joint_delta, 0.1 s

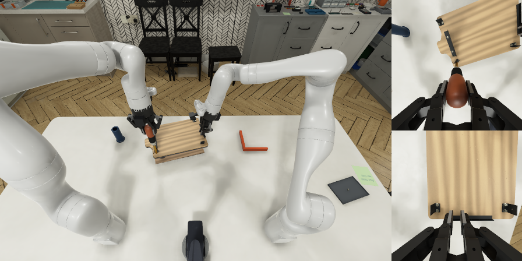R joints 166 -58 107 94 48 61 38, 484 -41 890, -7 24 -97, 97 25 0, 14. L joints 19 9 -5 106 1 65 -21, 379 186 1024, 0 -1 -100, -7 -100 1, 34. Camera -84 -1 1581, 63 -1 -77, -1 -100 0

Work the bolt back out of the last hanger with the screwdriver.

R499499502504503494496500 L500500500499500500499466
